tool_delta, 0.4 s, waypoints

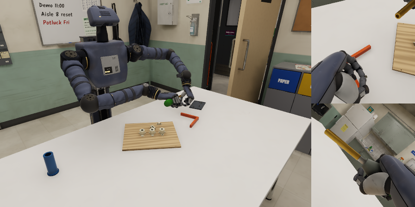R 128 461 952, 52 80 -30, 81 -58 -14, 0, tips 36 63 103, 19 35 73, 5 33 72, -9 28 69, -21 28 68. L 179 539 1173, -47 86 -19, -64 -18 75, 0, tips 18 -41 105, 19 -54 107, 7 -44 66, -10 -42 59, -22 -41 53. Camera 624, 0 41 91, 100 0 0

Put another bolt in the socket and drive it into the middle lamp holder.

R500500499500500500500t498503499i502511483m500510484r498514481l499513478 L522475495516521478501t500499500i500502499r500501501l500500500
